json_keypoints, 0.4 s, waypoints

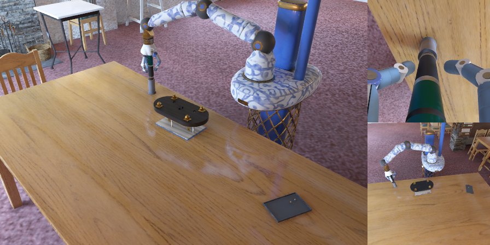R 278 -579 153, 0 1 -100, 67 -74 -1, 46, tips 0 -30 146, 28 16 146, -27 16 146. Base. Camera 1387 828 933, -59 -60 -54, -71 70 0
{"arm": {"points": [277.6, -580.2, 273.2, 255.5, -554.0, 153.5, 299.8, -603.4, 152.9], "thumb": [0.0, -29.9, 146.4], "index": [27.7, 16.3, 146.1], "middle": [-27.0, 16.1, 146.2]}, "base": [0.0, 0.0, 0.000]}

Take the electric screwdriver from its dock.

{"arm": {"points": [277.5, -580.3, 270.1, 259.1, -558.2, 150.4, 295.8, -599.1, 149.9], "thumb": [0.0, -23.3, 146.4], "index": [23.9, 13.8, 146.1], "middle": [-22.4, 13.1, 146.2]}, "base": [0.0, -0.2, 0.000]}
